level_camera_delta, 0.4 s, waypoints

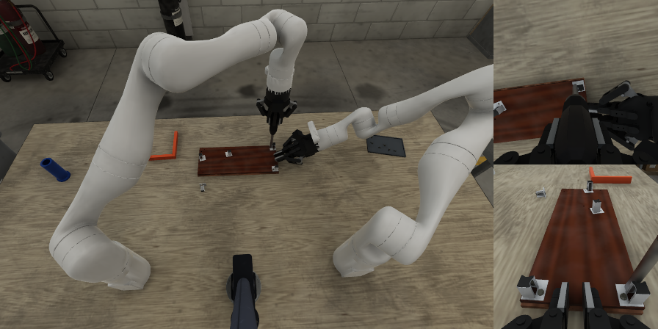R 132 776 548, -86 49 -9, -10 0 99, 13. L 98 630 604, 1 100 0, 100 -1 -9, 28. Camera 813, 0 84 55, 100 0 0

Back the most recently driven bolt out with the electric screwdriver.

R491497503500501500499 L501501500501500499472
